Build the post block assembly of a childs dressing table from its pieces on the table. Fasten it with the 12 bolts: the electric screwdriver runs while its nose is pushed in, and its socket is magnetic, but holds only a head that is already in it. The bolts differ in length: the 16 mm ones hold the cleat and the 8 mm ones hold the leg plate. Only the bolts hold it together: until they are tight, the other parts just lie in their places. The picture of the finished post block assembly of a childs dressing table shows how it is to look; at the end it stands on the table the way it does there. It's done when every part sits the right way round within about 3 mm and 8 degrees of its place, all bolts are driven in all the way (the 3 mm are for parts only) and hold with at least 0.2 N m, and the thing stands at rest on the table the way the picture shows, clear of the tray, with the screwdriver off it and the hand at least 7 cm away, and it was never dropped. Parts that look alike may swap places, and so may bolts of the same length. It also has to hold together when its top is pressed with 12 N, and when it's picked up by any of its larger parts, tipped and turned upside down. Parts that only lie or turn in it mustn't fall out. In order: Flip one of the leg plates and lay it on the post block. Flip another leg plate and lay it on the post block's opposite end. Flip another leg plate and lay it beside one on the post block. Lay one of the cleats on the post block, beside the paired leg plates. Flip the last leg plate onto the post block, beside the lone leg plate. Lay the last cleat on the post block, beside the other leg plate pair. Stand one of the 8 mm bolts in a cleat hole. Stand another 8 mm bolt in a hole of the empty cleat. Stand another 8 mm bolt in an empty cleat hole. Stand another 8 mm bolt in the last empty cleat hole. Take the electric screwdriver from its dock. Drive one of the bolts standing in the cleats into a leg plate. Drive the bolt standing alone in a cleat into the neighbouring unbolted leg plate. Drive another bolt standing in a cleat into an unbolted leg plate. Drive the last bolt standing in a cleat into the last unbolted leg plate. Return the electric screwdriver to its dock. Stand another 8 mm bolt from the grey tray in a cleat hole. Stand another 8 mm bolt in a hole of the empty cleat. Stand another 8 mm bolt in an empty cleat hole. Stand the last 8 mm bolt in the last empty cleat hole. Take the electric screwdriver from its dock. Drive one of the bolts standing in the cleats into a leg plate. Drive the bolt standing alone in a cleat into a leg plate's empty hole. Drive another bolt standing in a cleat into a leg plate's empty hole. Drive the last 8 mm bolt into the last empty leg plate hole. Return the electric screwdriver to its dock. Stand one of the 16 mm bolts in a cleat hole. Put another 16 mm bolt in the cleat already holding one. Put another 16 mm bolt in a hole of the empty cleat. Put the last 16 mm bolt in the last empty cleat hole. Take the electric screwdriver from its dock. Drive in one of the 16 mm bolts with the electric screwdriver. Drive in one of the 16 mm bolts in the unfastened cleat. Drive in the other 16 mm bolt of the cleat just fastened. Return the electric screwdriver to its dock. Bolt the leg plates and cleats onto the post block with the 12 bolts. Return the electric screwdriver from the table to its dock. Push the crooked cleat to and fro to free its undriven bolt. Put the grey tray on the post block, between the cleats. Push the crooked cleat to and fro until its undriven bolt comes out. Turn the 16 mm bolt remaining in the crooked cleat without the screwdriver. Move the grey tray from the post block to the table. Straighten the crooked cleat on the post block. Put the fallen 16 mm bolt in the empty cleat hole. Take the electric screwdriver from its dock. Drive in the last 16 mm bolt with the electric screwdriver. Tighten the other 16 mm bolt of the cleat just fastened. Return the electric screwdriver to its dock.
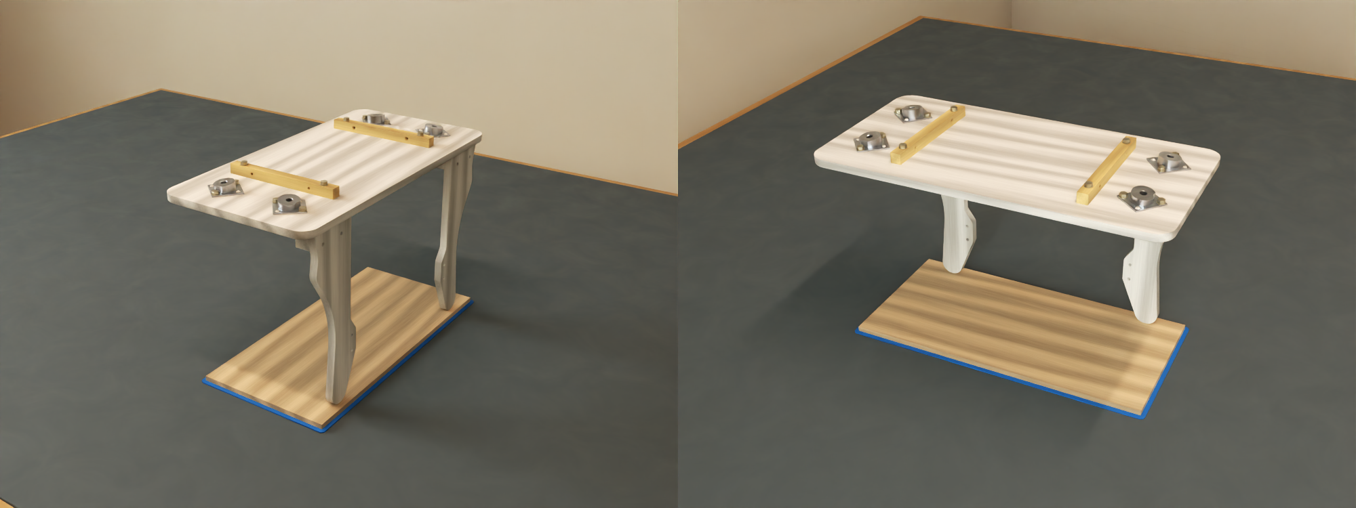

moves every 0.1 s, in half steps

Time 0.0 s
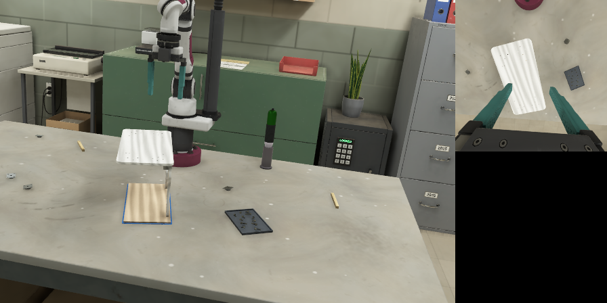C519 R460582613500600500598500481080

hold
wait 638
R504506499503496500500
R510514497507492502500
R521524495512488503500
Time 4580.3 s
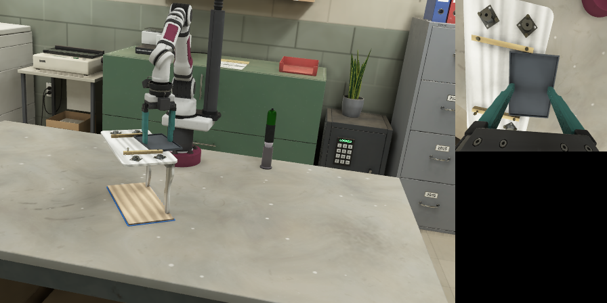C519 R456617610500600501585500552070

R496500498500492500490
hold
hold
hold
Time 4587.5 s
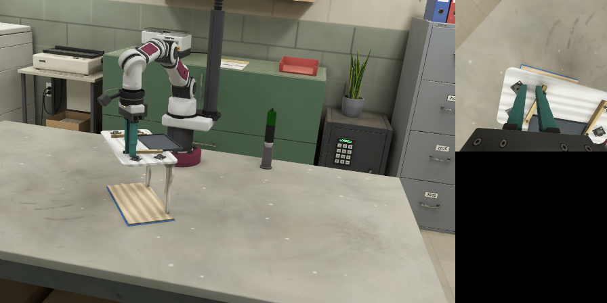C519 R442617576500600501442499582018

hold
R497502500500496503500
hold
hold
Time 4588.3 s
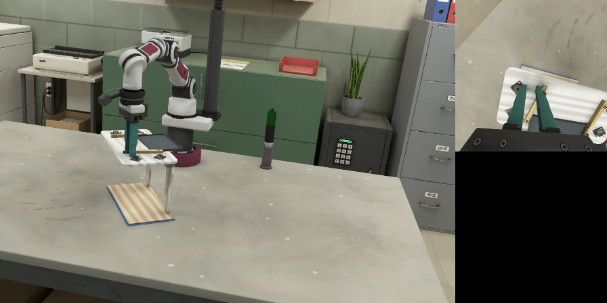C519 R442617576500600501442499582018

hold
hold
hold
hold
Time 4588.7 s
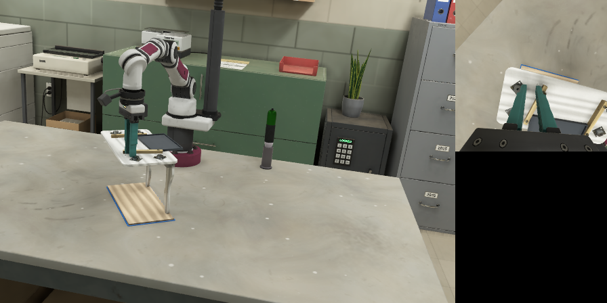C519 R442617576500600501442499582018

hold
hold
hold
hold
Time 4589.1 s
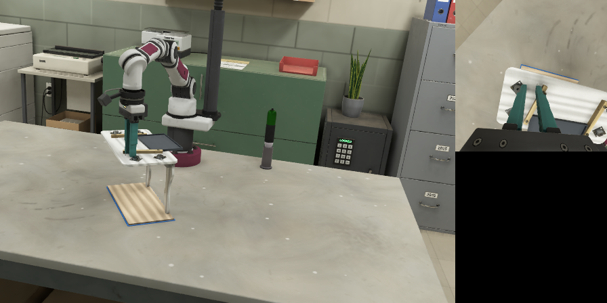C519 R442617576500600501442499582018

hold
hold
hold
hold
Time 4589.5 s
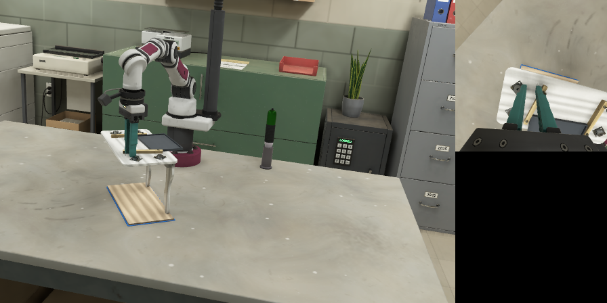C519 R442617576500600501442499582019

hold
hold
hold
hold
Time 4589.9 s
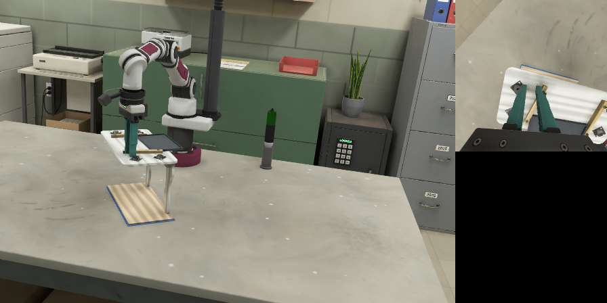C519 R442617576500600501442499582019

hold
hold
R497502500501496502491
hold
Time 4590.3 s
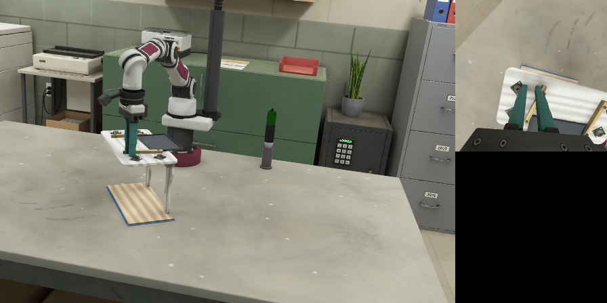C519 R442617576500600501442499581016

hold
hold
hold
R500494500
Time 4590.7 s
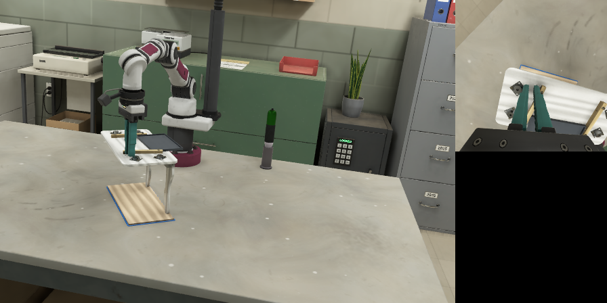C519 R442617576499600501441499581009

R500486500
R500480500
R500478500
R500484500500514500500
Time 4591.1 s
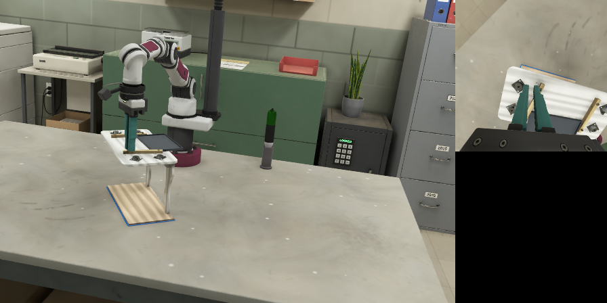C519 R441613576499600501441499581009

R500494500500532500500
R505498496500530500500
R511498492500514500540
R512498493500504500540
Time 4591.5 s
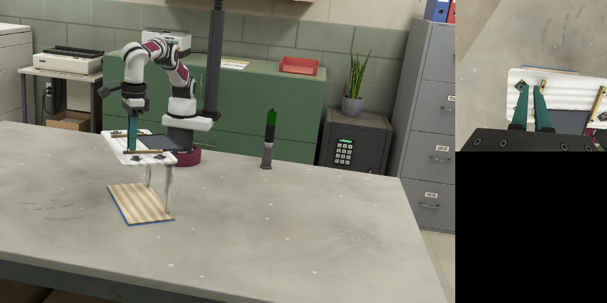C519 R443612575499600501455499590012

R506498495500500500540
R502500499500500500540
R500502500500500500540
R500500500499500498532
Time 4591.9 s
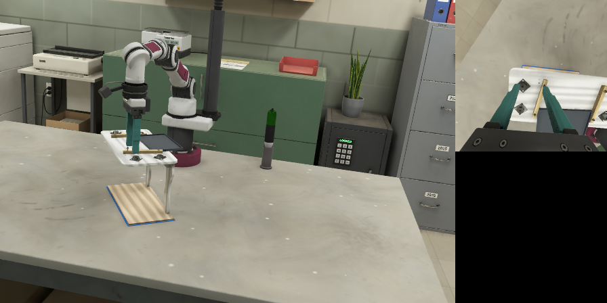C519 R443612575499600501456499590056

hold
hold
hold
R500508500
